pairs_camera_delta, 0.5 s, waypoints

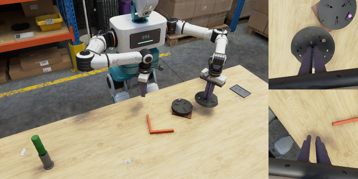R 56 24 1231, -1 75 66, -26 64 -72, 15. L 431 42 1230, 0 76 65, -73 -44 52, 7. Base. Camera 927, 0 -76 -65

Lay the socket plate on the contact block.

R: position x=+0 y=+0 z=+0 | L: position x=-112 y=+8 z=-11 rotation rx=+0.1 ry=+39.1 rz=+33.4 grip=-7 | base forward=+0 left=+0 turn_left=+0.0
